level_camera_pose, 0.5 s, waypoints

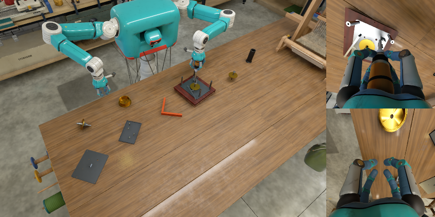R -360 955 870, 0 100 0, -25 0 -97, 24, tips 0 -19 123, 19 0 123, 0 19 123, -19 0 123. L 224 914 1061, 3 100 1, -31 0 95, 27, tips 0 20 121, 20 0 121, 0 -21 122, -21 0 122. Base. Camera 1845, 0 79 62, 100 0 0
R410739468500600500475500403024t500500500i500500500m500500500r500500500 L556728515503600501469500595027t500500500i500500500m500500500r500500500 B500500500

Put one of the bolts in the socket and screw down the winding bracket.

R410739467t500501500i499500500m500499500 L556730515503600501469500595012t500481490i471502482m498530480r530502481
